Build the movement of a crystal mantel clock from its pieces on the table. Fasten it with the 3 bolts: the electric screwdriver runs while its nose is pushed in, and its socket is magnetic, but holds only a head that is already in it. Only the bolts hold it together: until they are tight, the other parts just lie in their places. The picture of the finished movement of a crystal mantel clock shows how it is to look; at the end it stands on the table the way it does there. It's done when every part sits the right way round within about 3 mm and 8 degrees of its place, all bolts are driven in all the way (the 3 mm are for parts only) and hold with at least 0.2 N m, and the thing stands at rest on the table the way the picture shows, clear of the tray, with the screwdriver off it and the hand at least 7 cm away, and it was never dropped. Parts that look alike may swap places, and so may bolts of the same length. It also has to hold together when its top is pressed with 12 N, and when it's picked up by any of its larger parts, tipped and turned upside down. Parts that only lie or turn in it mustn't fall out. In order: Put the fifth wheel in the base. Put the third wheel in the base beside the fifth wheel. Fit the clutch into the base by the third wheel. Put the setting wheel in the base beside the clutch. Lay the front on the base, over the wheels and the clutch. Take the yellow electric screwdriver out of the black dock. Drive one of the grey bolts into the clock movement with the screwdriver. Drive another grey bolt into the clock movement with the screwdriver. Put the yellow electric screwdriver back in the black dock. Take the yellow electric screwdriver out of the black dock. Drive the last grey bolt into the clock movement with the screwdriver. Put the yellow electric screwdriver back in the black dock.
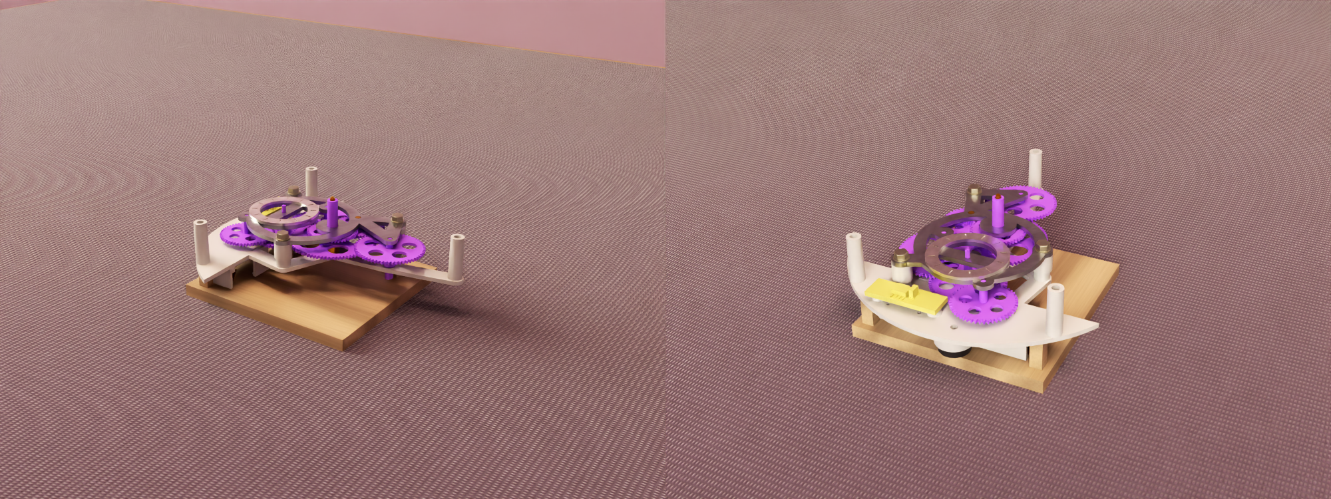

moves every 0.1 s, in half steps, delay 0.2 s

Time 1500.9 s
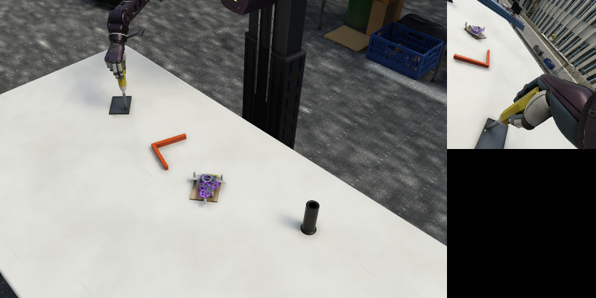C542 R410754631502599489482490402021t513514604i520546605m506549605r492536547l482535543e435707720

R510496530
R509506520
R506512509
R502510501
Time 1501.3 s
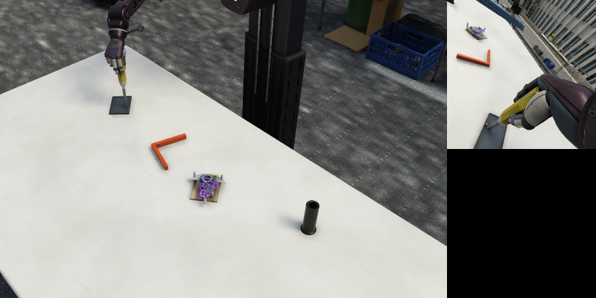C542 R410752636502599489482490402021t513514604i520546605m506549605r492536547l482535543e435704725

R501504498
hold
hold
hold
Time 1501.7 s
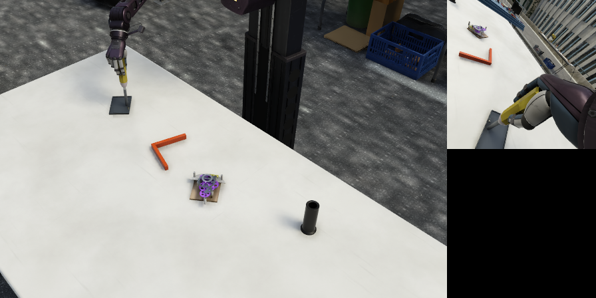C542 R410754637502599489482490402021t513514604i520546605m506549605r492536547l482535543e436705726

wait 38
Rt500512498
hold
hold
hold
hold
R503490499
R502482497
R500482488
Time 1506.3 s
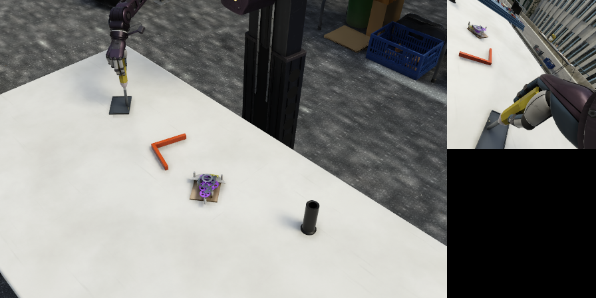C542 R410754637502599489482490402021t513514604i520546605m506549605r492536547l482535543e436705725

R498490480
R495498474
R495500474
R500504481
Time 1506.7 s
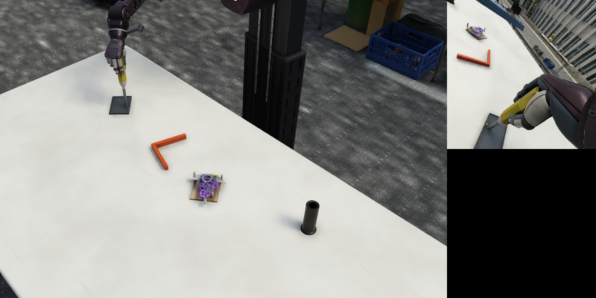C542 R409752635502599489482490402021t513514604i520546605m506549605r492536547l482535543e435704724

R506510490
R514510497
R517502499
R507494500
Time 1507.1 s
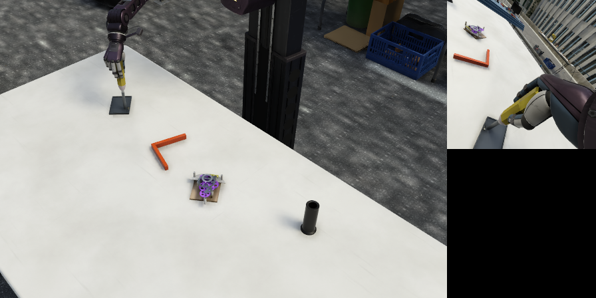C542 R409754632503599489482490402021t513514604i520546605m506549605r492536547l482535543e435706720

R496490500
R493486507
R498484518t499512498
R505488526
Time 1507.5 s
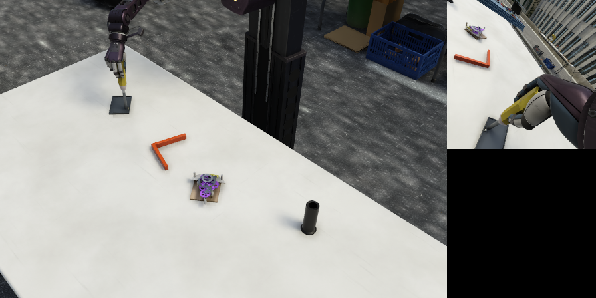C542 R410753632502599489482490402021t513514604i520546605m506549605r492536547l482535543e435706720

R510496530
R509506520
R505510510
R502508501
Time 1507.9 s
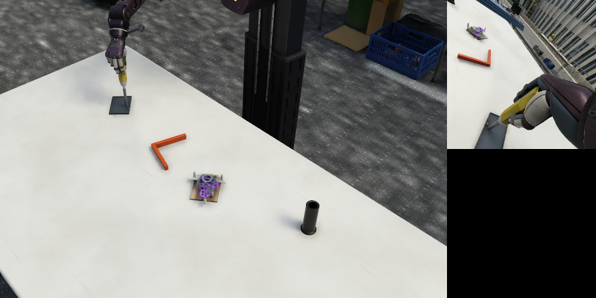C542 R410752637502599489482490402021t513514604i520546605m506549605r492536547l482535543e435704725

hold
hold
hold
hold
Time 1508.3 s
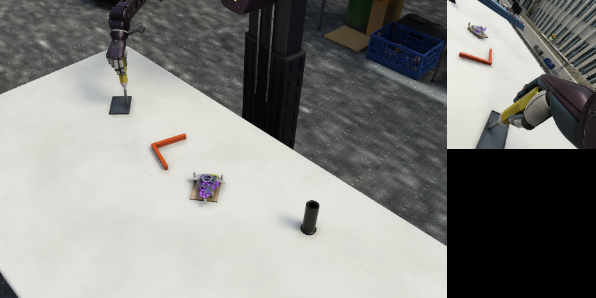C542 R410754638502599489482490402021t513514604i520546605m506549605r492536547l482535543e436705726

hold
hold
hold
hold
hold
hold
R503498499
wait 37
R498496499501504498500
R485496502499514490500
R472498506497522482500
R466500509496528476500
R468500510495530478500
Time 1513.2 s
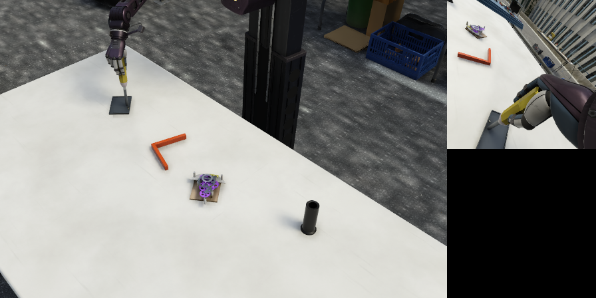C542 R409754638505599489479490403021t513514604i520546605m506549605r492536547l482535543e436705725

R469502512495532478500
R470506514497532479500
R471508517496532476500
R472508518496530476500
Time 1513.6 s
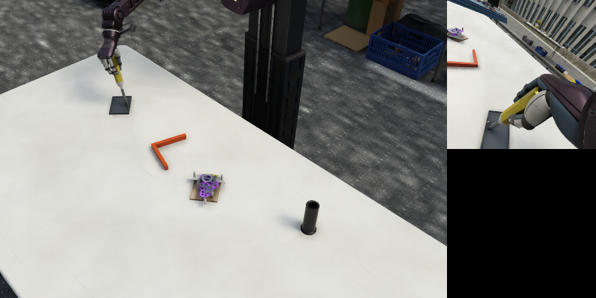C542 R403755640518597484458492409021t513514604i520546605m506549605r492536547l482535543e436705725

R473508521496530476500
R475510522497532479500
R476512523497532479500
R478514524497530479500t500512498
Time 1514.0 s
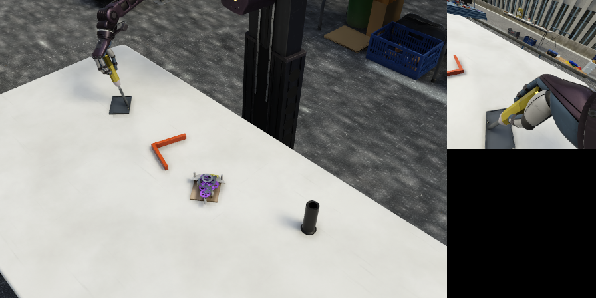C542 R397756643529592476440498420021t513514604i520546605m506549605r492536547l482535543e436706725

R480516525497530479500
R481516526498530477500
R485518528498530477500
R486520529498530477500
